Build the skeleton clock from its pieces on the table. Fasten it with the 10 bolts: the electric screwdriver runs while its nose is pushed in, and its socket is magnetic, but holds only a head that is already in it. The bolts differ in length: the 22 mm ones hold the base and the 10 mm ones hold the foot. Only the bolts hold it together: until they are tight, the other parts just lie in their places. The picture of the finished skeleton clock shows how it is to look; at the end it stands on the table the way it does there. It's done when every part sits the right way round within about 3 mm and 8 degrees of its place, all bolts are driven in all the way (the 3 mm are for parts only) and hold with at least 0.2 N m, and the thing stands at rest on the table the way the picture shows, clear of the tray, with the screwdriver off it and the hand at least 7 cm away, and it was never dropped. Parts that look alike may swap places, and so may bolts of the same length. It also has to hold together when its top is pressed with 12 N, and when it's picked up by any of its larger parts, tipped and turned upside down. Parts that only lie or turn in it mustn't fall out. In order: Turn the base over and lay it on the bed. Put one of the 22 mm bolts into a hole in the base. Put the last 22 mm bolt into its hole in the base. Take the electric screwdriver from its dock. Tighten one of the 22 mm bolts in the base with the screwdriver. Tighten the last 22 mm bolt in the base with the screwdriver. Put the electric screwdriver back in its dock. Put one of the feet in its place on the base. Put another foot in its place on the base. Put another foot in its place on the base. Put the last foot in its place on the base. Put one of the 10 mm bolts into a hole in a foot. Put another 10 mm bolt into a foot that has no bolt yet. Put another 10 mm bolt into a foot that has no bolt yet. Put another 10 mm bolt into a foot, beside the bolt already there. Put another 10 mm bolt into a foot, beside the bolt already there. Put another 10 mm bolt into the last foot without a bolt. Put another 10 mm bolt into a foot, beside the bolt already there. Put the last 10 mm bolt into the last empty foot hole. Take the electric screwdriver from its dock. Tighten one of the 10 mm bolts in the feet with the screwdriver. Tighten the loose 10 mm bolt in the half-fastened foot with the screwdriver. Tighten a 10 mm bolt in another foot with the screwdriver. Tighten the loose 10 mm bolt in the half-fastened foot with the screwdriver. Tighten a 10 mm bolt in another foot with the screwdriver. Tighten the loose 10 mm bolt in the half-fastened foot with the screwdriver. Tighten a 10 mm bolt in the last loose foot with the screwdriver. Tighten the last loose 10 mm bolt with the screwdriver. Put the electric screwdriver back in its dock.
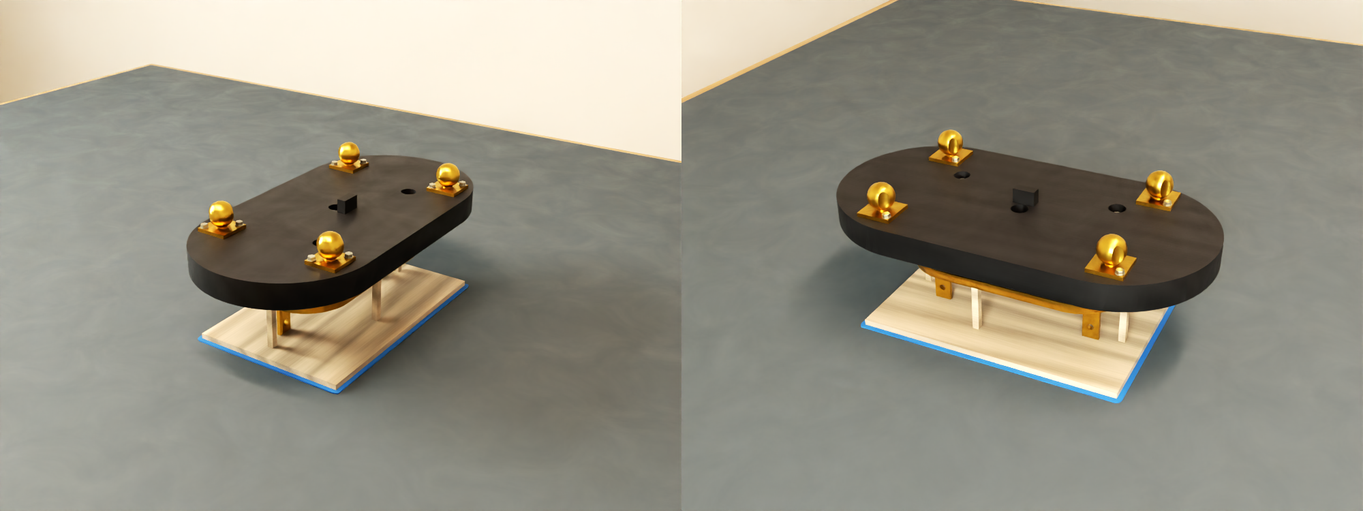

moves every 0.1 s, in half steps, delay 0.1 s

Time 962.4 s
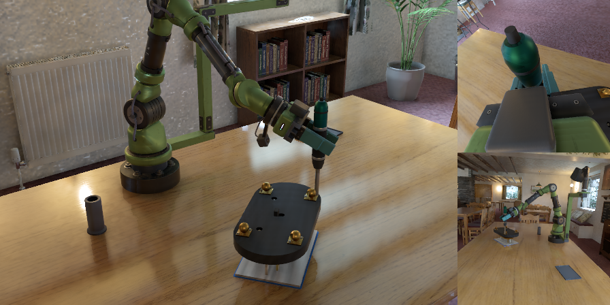C524 R556622523584545471467500406035e462552585

hold
hold
hold
hold
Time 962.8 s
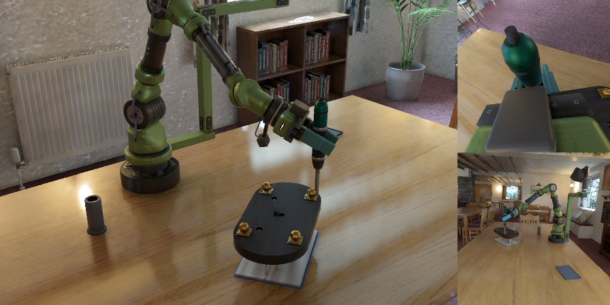C524 R556622523584545471467500406035e462552585

hold
hold
hold
hold
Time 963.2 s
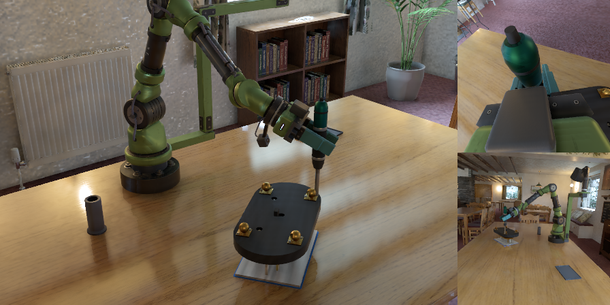C524 R556622523584545471467500406035e462552585

hold
R500506500
hold
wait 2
R500506500
